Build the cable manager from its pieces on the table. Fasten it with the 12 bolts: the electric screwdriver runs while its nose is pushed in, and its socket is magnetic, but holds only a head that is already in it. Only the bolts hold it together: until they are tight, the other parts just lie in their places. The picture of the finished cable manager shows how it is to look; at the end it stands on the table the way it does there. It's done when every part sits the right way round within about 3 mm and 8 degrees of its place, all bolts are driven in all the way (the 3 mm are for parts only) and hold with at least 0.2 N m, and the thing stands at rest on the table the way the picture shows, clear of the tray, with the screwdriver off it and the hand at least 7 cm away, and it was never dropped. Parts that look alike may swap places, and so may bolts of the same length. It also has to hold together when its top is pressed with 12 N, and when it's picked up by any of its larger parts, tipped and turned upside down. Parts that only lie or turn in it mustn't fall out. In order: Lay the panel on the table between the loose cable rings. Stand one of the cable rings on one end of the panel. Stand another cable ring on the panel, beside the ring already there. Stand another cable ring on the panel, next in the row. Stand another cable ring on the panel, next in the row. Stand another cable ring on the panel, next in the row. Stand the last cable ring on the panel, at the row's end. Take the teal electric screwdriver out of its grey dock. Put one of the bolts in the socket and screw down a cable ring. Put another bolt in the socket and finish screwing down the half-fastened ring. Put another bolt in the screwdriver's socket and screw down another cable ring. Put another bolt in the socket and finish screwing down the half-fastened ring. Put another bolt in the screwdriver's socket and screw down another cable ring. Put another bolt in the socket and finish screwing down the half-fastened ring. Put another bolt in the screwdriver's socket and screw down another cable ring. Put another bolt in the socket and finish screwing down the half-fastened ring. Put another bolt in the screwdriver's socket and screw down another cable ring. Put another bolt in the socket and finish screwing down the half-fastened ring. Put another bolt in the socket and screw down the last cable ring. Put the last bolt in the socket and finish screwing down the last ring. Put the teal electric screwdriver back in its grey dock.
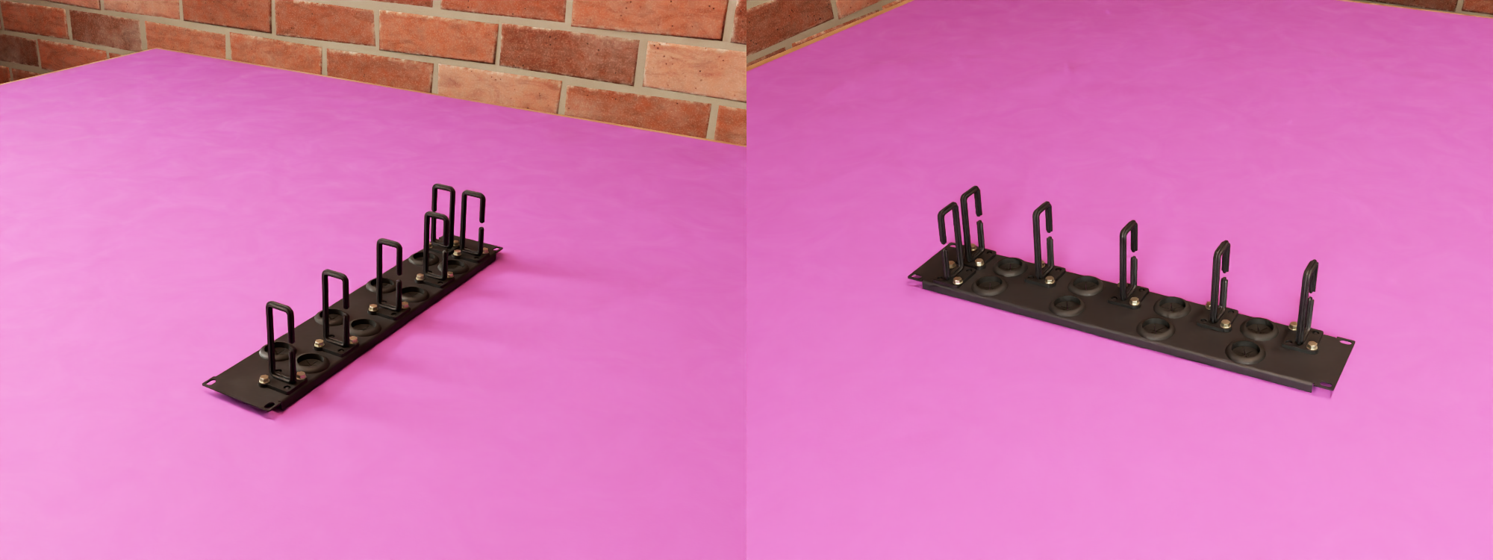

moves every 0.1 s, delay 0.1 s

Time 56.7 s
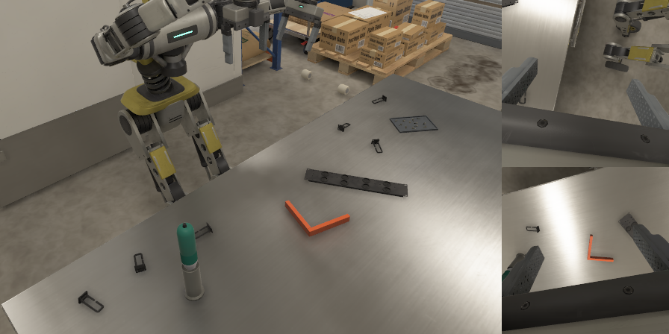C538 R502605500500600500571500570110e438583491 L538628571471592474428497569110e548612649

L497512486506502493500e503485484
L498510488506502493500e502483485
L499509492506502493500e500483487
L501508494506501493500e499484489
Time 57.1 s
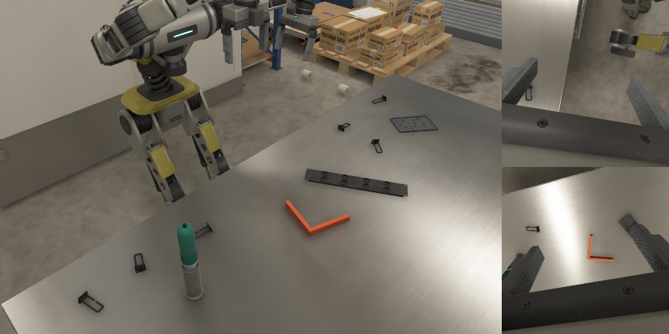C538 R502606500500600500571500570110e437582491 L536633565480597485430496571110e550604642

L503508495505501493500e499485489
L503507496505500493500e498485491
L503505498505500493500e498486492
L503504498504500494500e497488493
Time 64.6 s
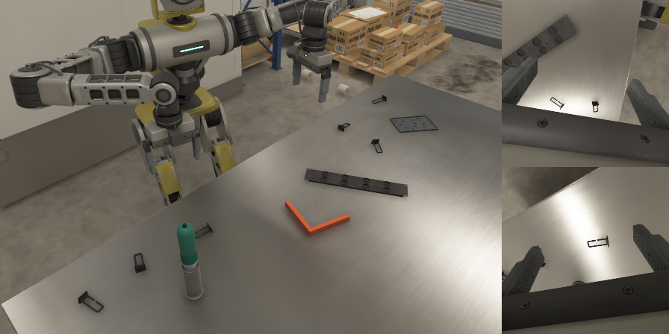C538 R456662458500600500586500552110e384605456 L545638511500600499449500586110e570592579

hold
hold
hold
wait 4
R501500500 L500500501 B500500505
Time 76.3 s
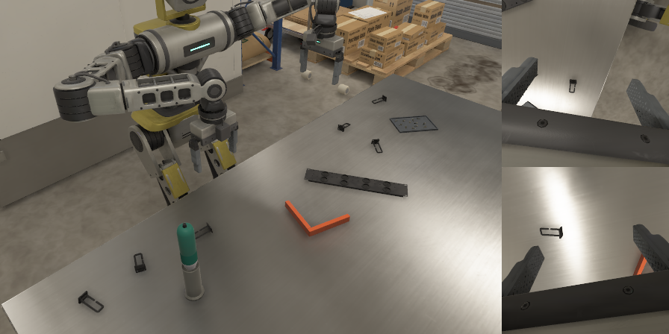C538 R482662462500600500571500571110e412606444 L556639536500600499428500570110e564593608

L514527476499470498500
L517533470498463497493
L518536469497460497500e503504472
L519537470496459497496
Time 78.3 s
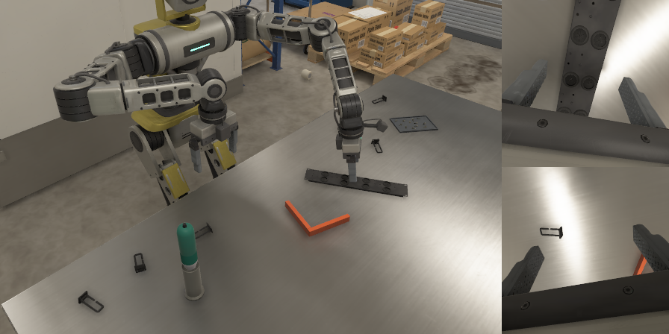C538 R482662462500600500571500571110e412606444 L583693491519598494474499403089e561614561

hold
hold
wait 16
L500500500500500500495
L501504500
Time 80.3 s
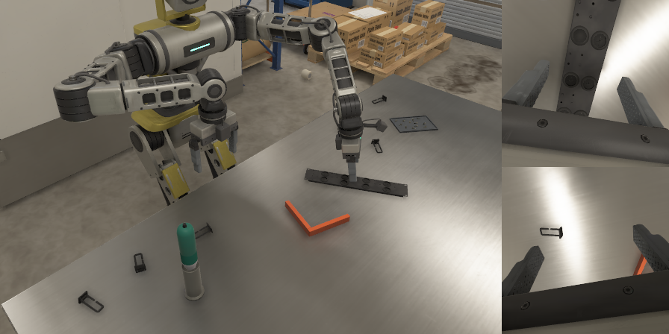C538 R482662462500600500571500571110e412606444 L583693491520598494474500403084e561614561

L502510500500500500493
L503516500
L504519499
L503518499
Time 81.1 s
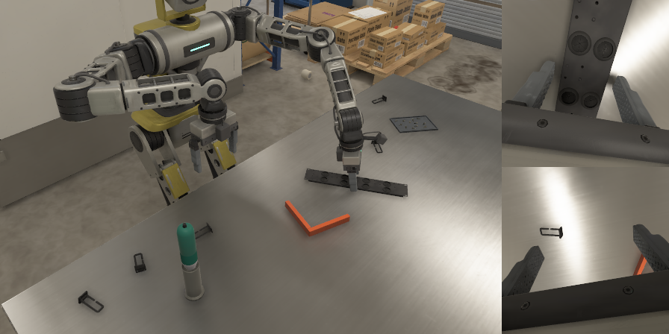C538 R482662462500600500571500571110e412606444 L585704491520598494474500403073e559621558

hold
hold
L500500500500500500460
L500500500500500500460
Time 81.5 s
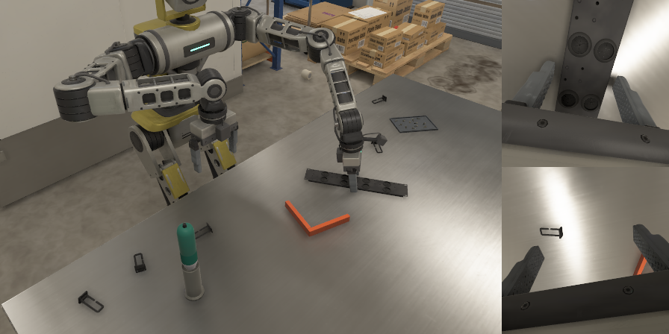C538 R482662462500600500571500571110e412606444 L585705491520598494474500403072e559622558

L500500500500500500460
L500500500500500500490
L500500500500500500490
L500500500500500500490
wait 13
R500501499500502500496 L500499500
R499505497500507500500 L499496500
R498510493500515500485 L496492502500498501500
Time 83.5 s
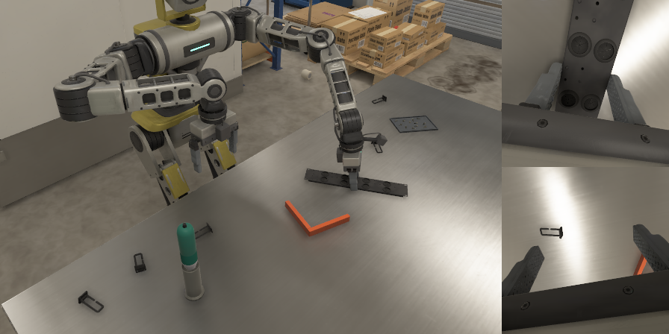C538 R482662462500600500571500570110e412606444 L585705491520598494474500403056e559622558

R496516488500526500500 L488489510500493501500
R495522485500535500488 L480488520500488500500
R495526483500540500500 L471493528500483500500
R495526482500541500488e493507500 L465497533500479501500e507481517
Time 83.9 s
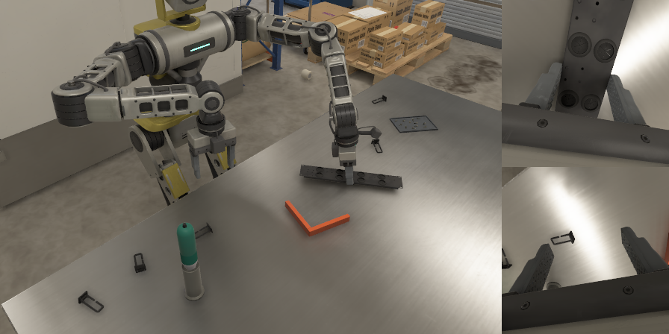C538 R480669458500600501592500540083e410609443 L580701495520598496484499401056e562617562

R493526482500542500500 L463498536501478501500
R493526482499542500488 L463496537501478501500
R494527481499541500500 L463497536501478500500
R495526481500541500489 L464499532501479500500
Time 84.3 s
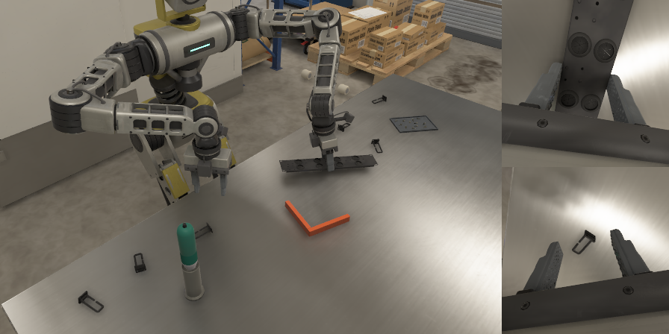C538 R477681450500600500597500477059e407613443 L564700510520598503516499401056e564609570

R494524482500541500500 L471504525501483500500e503503507
R493521483499537500496 L480509519500489500500e504512507
R494517487499528500500 L490512510500495500500
R496512492500518499500 L497512503
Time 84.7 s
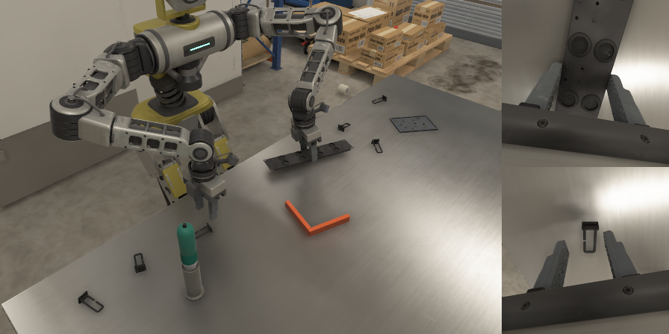C538 R475691442499600500567501426044e406617443 L552701522519598508540499408056e566610574

R498506496500509499500 L499508501
L500504501
hold
hold
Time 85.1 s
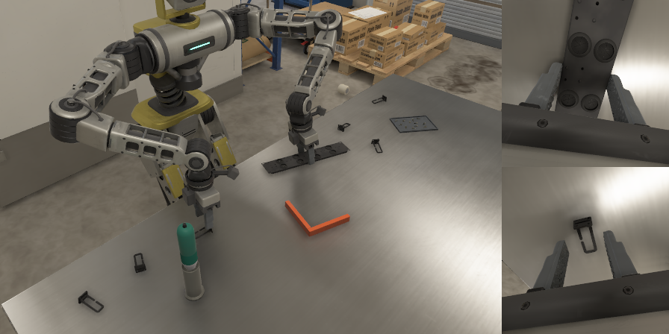C538 R474694439500600500553500415044e405618443 L551705523519598508541500409056e566613574

hold
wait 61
R500501500500500500503
R499504500
R498509499500500500493
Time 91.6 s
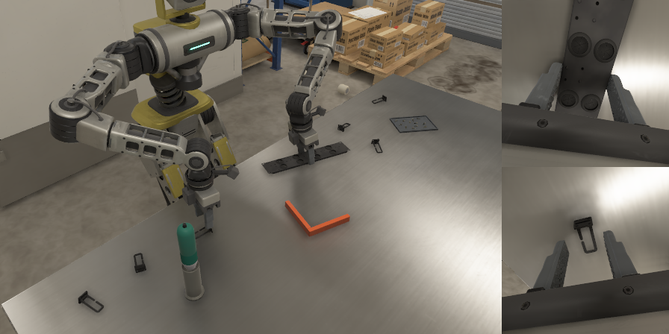C538 R474694440500600500554500416044e405618443 L551705523519598508541500409056e566613574

R498514499
R498518498500499500500
R498517499
R499513501
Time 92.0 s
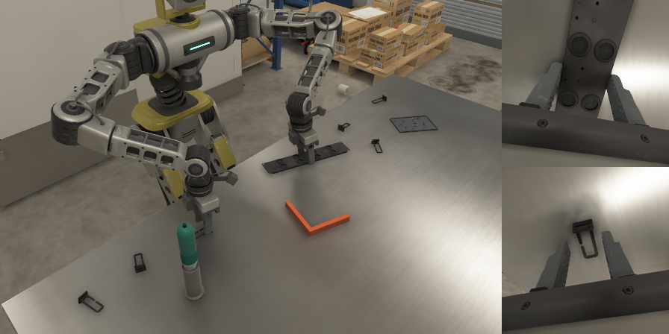C538 R473700439500600500554500416040e405621443 L551705523519598508541500409056e566613574

R500509501
R501505500
hold
hold
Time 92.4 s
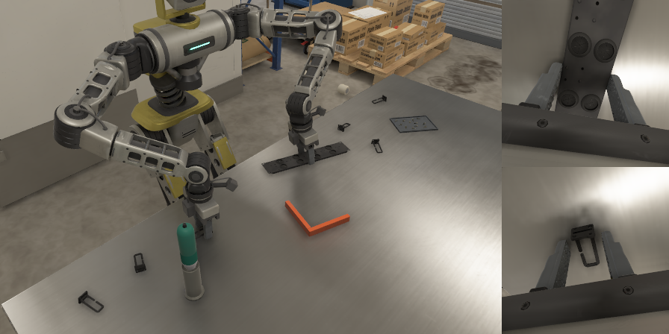C538 R473704439500600500554500416040e406622443 L551705523519598508541500409056e566613574

R500500500500500500460
hold
hold
hold
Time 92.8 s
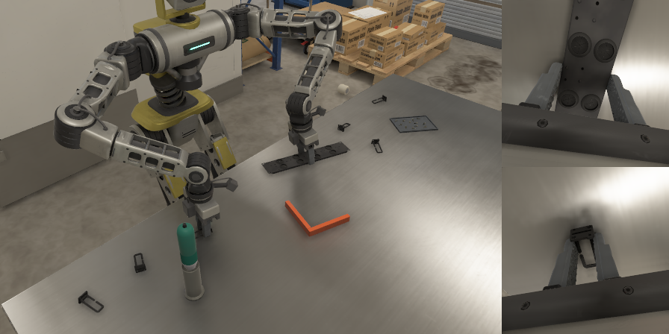C538 R473705439500600500554500416021e406622443 L551705523519598508541500409056e566613574

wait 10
R499495500
R499490501500501500500 L500501500500500500524
R503485505502508499500
R508482511504516497500
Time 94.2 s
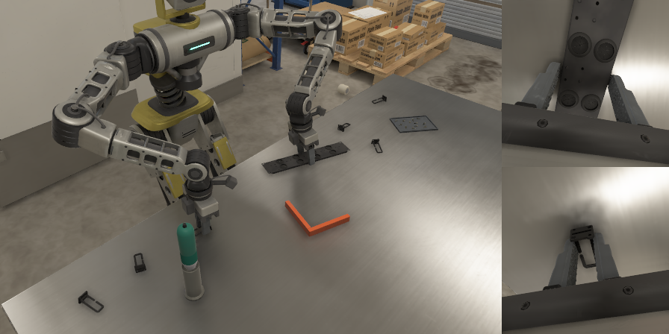C538 R473702440500600501552500415021e405622443 L551705522519598508541499409076e566613574

R512482518507526495500 L500500501
R516485524510534495500 L499498501
R520487526512537495500e501498500 L498491500
R521487525513538496500 L497483499
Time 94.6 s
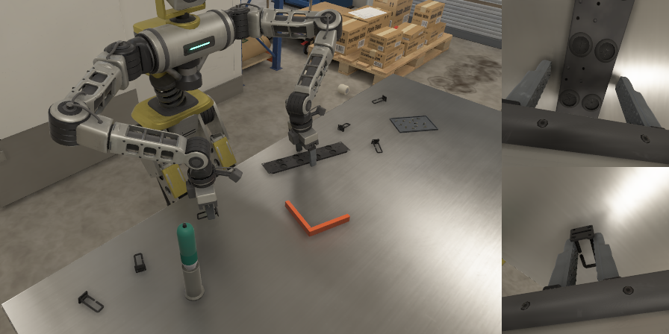C538 R479694448509599510513509401021e404621444 L551704523519598508541500409080e566613574

R520486526515538497500 L494477497499503502503
R518485526516538498500 L490474495497507505490
R518485527517537500500 L486472491494513508500
R520485527519537501500e504498499 L484473489492520511493
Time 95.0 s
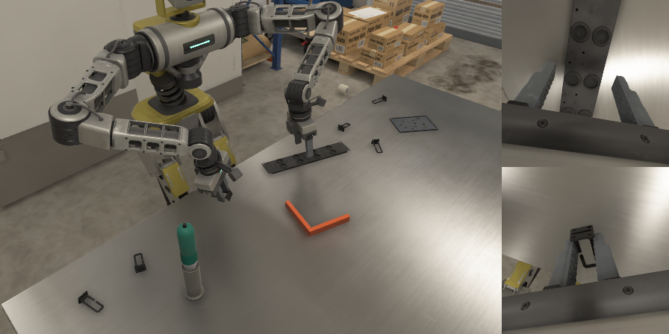C538 R487688459523595523458531414021e404620444 L547694521515599504534498406070e566608576

R521485527520536503500 L483473488490524513500
R519485526521535504500 L481473488488525513492
R518485526522534504500 L480472487486525512500
R517486527523533506500 L479473487485524511493
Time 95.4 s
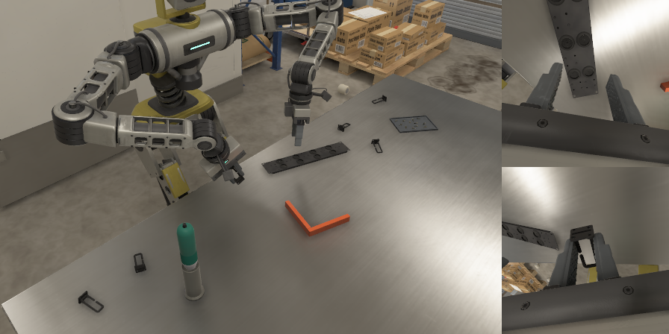C538 R496681471535587535421548461021e406620443 L539682516494599485501485401055e568606586

R518486526524532507500 L479473487484524510500
R520486525525532508500e508499499 L481473486483524508492
R520485525527531509500 L481472486481523507500
R520483526528529510500 L481471488480523507493
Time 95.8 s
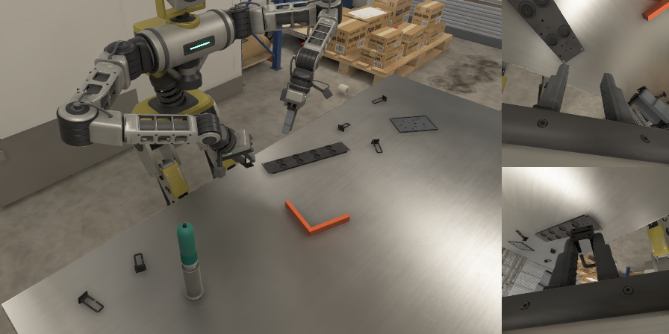C538 R504675483546576546411541520021e409621443 L530669510473590467470460414040e569608594

R519484526528527511500 L481471489479522506500
R517485525527525511500 L482473490479519504497
R513489519522519509500 L487479492483514503500
R509493513516513506500 L492485495488510502500
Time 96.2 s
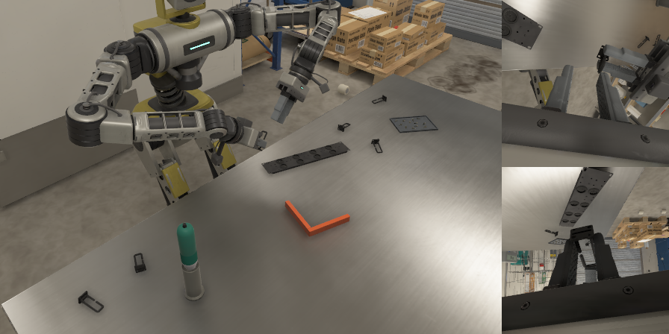C538 R511669492554565554422514561021e414621443 L523658506456577454453437439030e569612600

R505497506509507503500 L496493497493505501500
R501499502 L499498499
L500500500
hold
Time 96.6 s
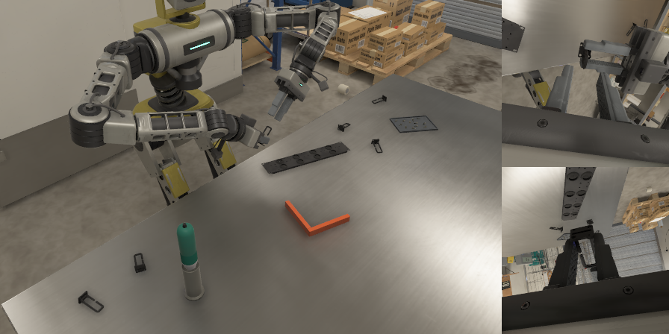C538 R514667496557559557430499571021e415621443 L521654504450570450449429452030e569614601

hold
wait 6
L500501499500500500495
L498504497
L496508494501501500492
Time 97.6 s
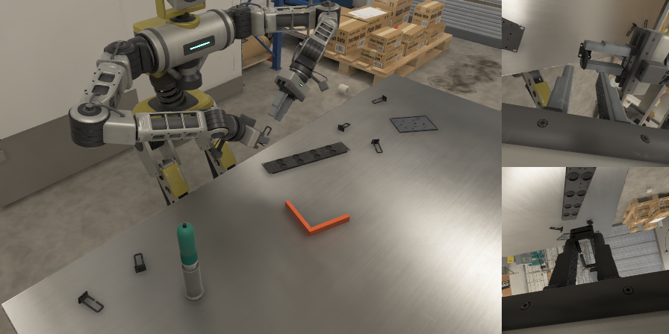C538 R514667496557559557430500571021e415621443 L521655504450571450449429451025e569614601

L493511491
L491513490
L492512492
L494510494
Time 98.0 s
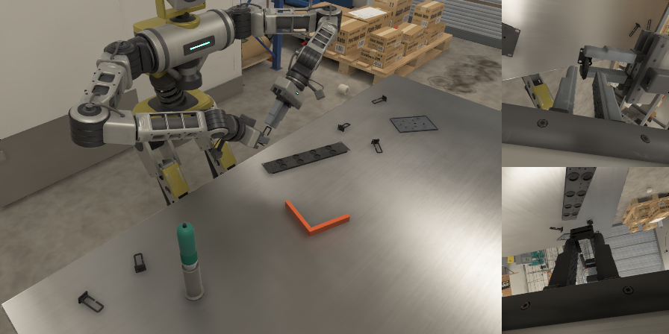C538 R514667496557559557430500571021e415621443 L518660500449571451448430451021e569615596

L495507495
L497505497
hold
hold
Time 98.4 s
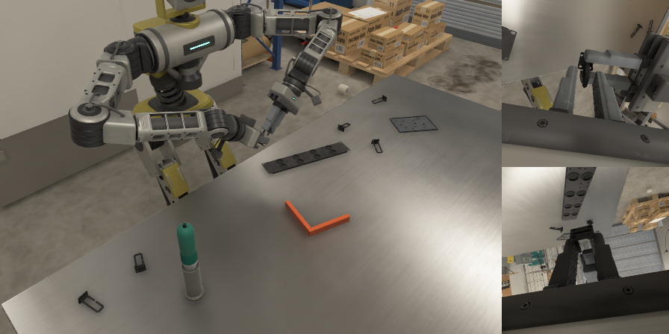C538 R514667496557559557430500571021e415621443 L516662498450571451448430451021e569617593

L500500499500500500480
hold
L499500500
hold
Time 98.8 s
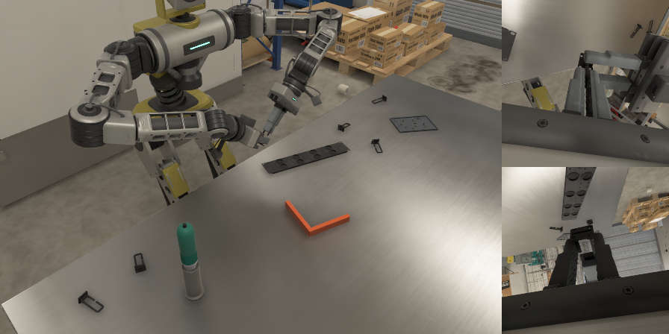C538 R514667496557559557430500571021e415621443 L516662498450571451448430451004e569617592

hold
L500500500
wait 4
R500500500499500500518
hold
hold
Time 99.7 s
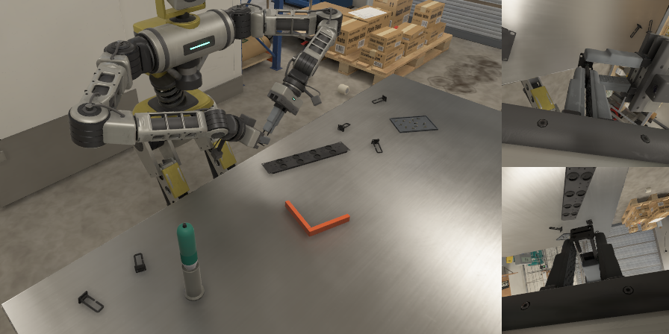C538 R514667496557559557429500571038e415621443 L516662498450571451448430451004e569617593

hold
hold
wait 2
R496496496
R489490490
